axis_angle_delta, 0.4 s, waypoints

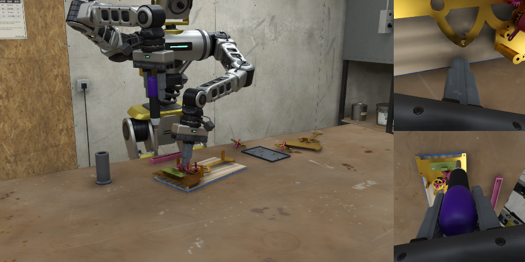R 518 -271 261, -4 4 -100, -89 -45 2, 34. L 456 -149 19, 7 -21 -98, -1 -98 21, 0. Base. Camera 1568 -701 450, -85 46 -25, 47 88 -1

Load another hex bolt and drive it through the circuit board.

right position: -0.3 -0.3 0.5; rotation: 0.21 -0.98 0.02 1.0; gripper: 0.0
left position: -0.1 0.3 -1.9; rotation: 0.64 0.74 0.20 0.8
base: 0.0 0.0 0.0
